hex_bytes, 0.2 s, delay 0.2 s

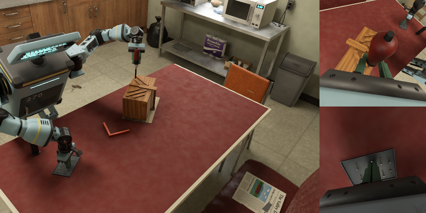R -388 1158 1001, 0 100 -1, -19 0 -98, 2. L -84 861 1668, 5 70 -71, -100 -1 -7, 33. Base. Camera 1174, 5 59 81, 100 -8 0

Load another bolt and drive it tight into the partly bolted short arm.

8967086AB8639E67ACFFF80680F817800800800CB5800800800
